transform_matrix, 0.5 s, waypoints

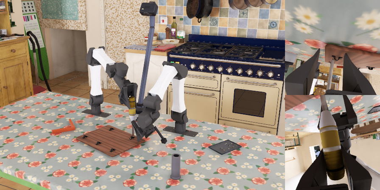R 280 112 953, 41 77 -48, -88 47 1, 36. L 286 178 784, -21 -63 -75, 96 -29 -3, 55. Camera 1764 1012 1600, -83 -47 -32, -49 87 -1
right matrix: -0.239 -0.882 0.407 0.280 -0.422 0.471 0.775 0.112 -0.875 0.013 -0.484 0.953; gripper: 0.036
left matrix: 0.197 0.957 -0.211 0.286 0.720 -0.287 -0.632 0.178 -0.666 -0.028 -0.746 0.784; gripper: 0.055

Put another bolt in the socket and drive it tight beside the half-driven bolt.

right matrix: -0.239 -0.882 0.407 0.281 -0.418 0.472 0.776 0.115 -0.876 0.015 -0.481 0.953; gripper: 0.026
left matrix: 0.198 0.958 -0.209 0.286 0.721 -0.286 -0.631 0.178 -0.664 -0.026 -0.747 0.784
